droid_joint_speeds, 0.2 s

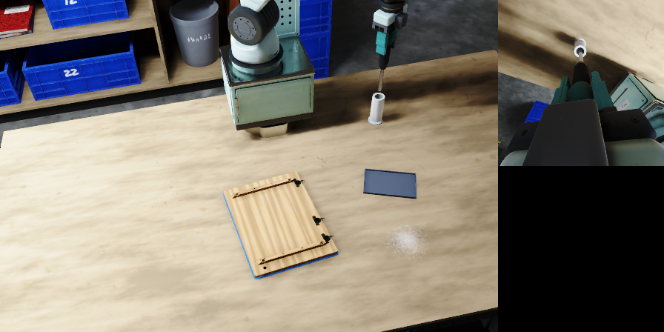R joints -51 17 27 122 -12 43 52, 100 338 284, 1 0 -100, 57 -82 0, 35. Camera 1352 -247 1173, -70 9 -71, 18 98 -6

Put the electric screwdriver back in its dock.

[-0.10, 0.22, -0.10, 0.10, -0.18, -0.30, 0.15, 0.73]
